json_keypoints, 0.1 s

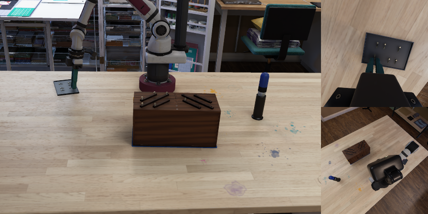R 28 -383 23, 5 -13 -99, -93 -37 0, 6. Camera 1669 -161 808, -87 9 -48, 8 100 4
{"arm": {"points": [21.8, -367.4, 141.8, 39.8, -378.1, 22.9, 15.6, -387.6, 22.9]}}

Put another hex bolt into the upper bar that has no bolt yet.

{"arm": {"points": [27.8, -367.0, 155.9, 43.9, -377.5, 37.0, 24.9, -385.0, 36.8]}}
